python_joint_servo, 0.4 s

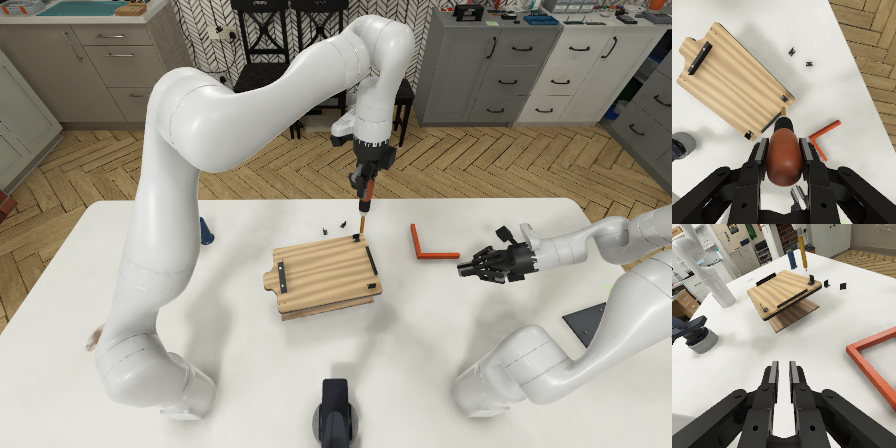R joints -66 48 -23 119 -30 65 133, 322 -346 900, 4 89 -45, 92 -22 -34, 12. L joints 48 36 4 54 -2 90 -101, 448 -78 1077, 0 0 -100, 83 -56 0, 34. Camera -84 -1 1581, 63 -1 -77, -1 -100 0
right.servo_j([-1.146, 0.840, -0.395, 2.075, -0.516, 1.142, 2.322])
right.gripper.move(0.012)
left.servo_j([0.839, 0.632, 0.067, 0.937, -0.036, 1.576, -1.760])
left.gripper.move(0.034)

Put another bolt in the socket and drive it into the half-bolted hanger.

right.servo_j([-1.231, 0.696, -0.221, 2.054, -0.507, 1.116, 2.131])
left.servo_j([0.832, 0.637, 0.069, 0.977, -0.034, 1.527, -1.750])
left.gripper.move(0.000)
